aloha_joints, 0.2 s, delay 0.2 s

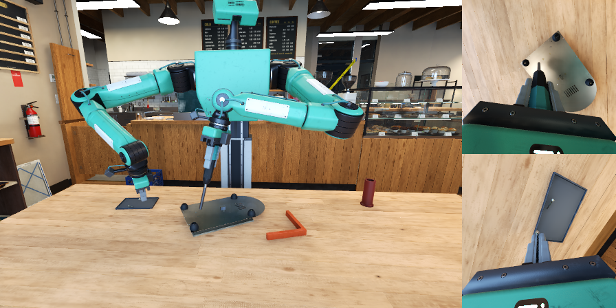R joints 60 61 -98 112 -105 81 -70, 374 -335 57, -33 -10 -94, -76 -56 32, 2. L joints 64 19 -80 115 62 -87 -20, 450 -51 221, 10 -23 -97, -93 33 -17, 28. Torso joints 728. Base. Camera 1146 82 431, -97 -9 -24, -9 100 -1
[1.120, 0.339, -1.401, 2.008, 1.079, -1.522, -0.344, 0.25, 1.050, 1.058, -1.716, 1.958, -1.838, 1.405, -1.222, 0.01, 0.728, 0.000, 0.000, 0.000]

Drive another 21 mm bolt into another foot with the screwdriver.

[1.071, 0.549, -1.426, 2.160, 0.958, -1.273, -0.684, 0.00, 1.045, 0.958, -1.659, 1.921, -1.828, 1.391, -0.521, 0.00, 0.726, 0.000, 0.000, 0.000]
